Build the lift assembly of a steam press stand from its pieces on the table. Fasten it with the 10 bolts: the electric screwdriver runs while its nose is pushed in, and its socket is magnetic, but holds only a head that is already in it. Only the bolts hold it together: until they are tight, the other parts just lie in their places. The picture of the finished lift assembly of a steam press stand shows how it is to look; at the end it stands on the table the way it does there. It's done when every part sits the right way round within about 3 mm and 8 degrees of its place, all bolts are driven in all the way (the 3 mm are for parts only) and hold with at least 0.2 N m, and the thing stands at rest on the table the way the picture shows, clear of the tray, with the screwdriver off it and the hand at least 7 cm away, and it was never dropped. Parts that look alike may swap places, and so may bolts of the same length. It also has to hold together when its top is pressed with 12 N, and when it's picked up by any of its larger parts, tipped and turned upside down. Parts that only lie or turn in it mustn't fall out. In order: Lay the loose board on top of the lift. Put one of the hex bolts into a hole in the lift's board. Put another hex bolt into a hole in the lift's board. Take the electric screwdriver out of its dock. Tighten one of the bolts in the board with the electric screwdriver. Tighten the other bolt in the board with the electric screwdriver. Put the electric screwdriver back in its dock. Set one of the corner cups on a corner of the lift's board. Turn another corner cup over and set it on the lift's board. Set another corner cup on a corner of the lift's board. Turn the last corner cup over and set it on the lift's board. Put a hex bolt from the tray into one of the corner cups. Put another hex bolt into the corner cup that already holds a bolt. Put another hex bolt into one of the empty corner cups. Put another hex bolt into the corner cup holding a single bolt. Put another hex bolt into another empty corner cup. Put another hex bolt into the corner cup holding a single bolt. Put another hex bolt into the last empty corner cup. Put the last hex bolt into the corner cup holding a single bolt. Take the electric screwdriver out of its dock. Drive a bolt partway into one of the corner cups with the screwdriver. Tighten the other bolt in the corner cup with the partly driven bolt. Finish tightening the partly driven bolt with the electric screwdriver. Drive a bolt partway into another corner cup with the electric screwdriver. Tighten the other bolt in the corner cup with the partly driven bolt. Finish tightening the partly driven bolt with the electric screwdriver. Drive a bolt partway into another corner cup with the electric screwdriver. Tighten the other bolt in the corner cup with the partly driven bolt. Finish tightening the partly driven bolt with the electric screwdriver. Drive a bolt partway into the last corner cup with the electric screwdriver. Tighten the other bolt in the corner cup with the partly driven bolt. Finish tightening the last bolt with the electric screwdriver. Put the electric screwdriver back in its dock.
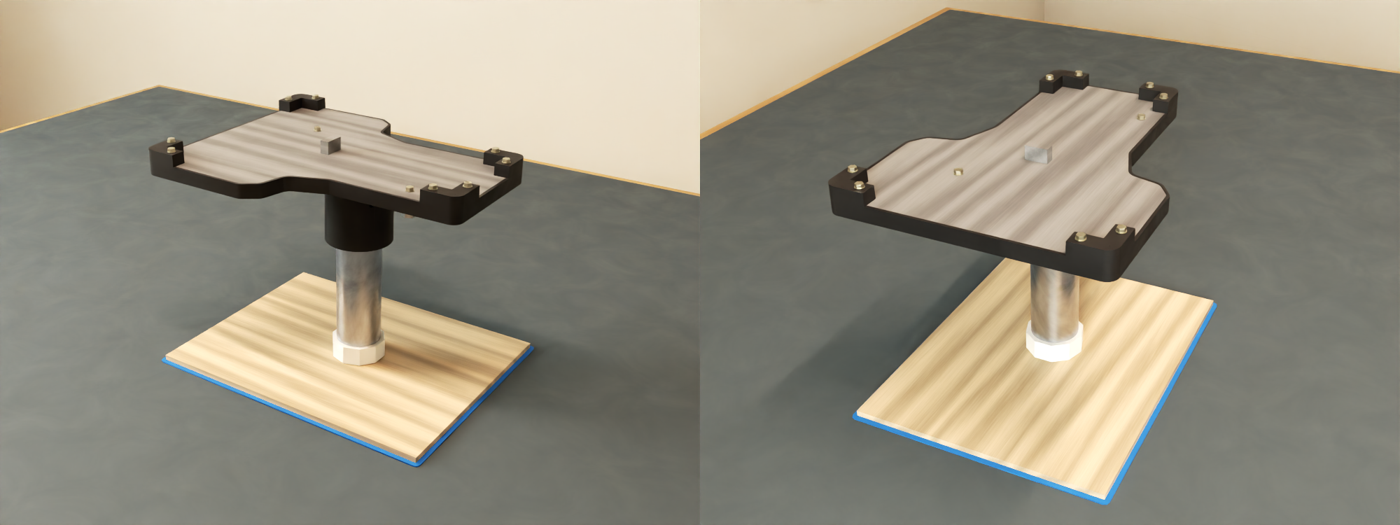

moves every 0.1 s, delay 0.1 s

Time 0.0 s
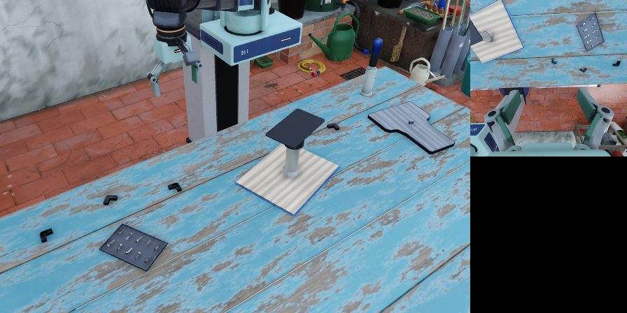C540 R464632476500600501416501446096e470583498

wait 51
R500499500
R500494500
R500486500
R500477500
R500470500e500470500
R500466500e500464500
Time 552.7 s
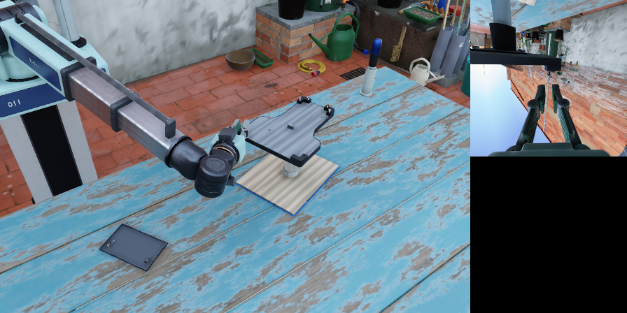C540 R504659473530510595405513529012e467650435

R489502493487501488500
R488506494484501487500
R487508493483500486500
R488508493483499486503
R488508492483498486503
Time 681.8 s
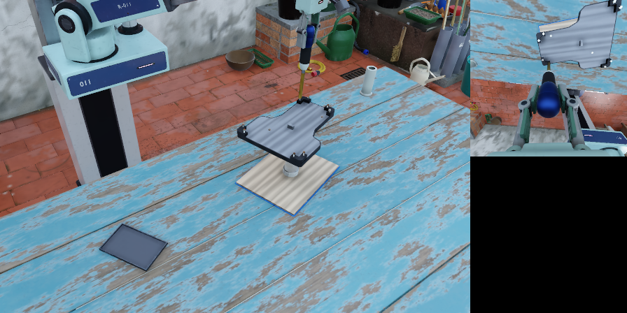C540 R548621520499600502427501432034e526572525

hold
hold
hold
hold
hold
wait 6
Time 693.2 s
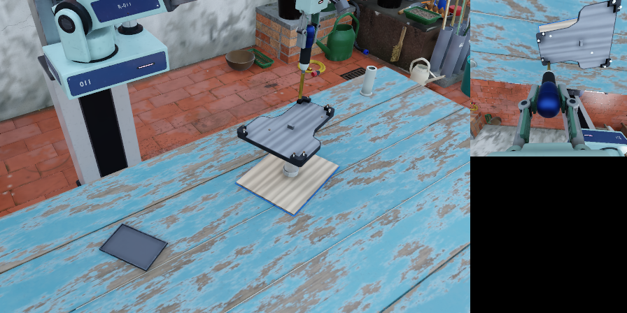C540 R548621520498600502427500432034e526572525

hold
R500499501
R501497501
R501494501
R500492500
R500493499
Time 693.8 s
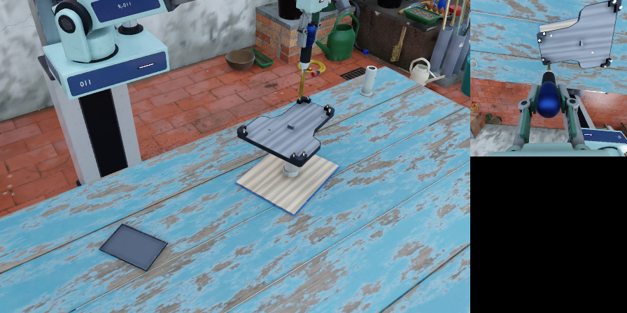C540 R548620521498600503427501432034e526572525

R501496498
R504498496
R505498495
R505499496
R502499498
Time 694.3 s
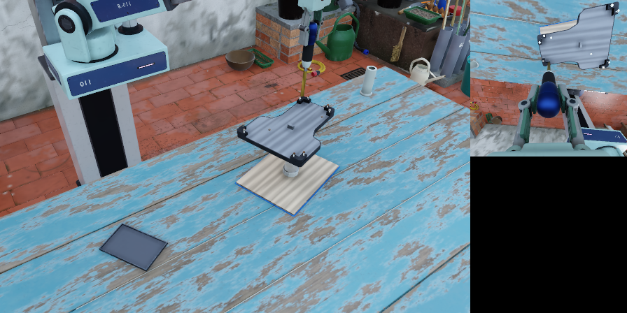C540 R550619519498600503427501432034e527570524

R501499499
hold
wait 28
R499499500
R498500501
R496500503
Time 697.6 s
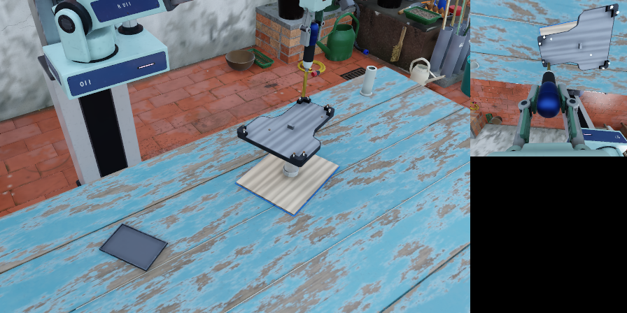C540 R550619519498600503427501432034e528570524

R495501504
R495502505
R496503504
R498503502
R499502501
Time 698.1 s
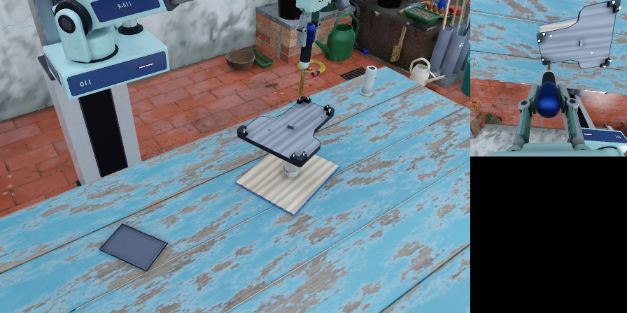C540 R548620521499600503427501432034e526571525

R500501500
hold
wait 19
R500500499
hold
R500501499
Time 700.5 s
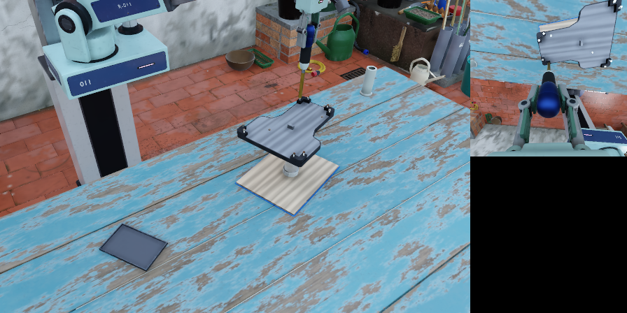C540 R548621520498600503427501432034e526572525

R499501500
hold
R500502501
R501502500
R501503500
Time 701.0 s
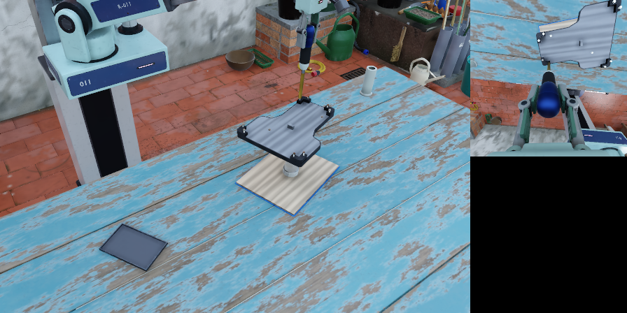C540 R548621520499600502427501432034e526572525

hold
R500503500
hold
hold
hold
hold
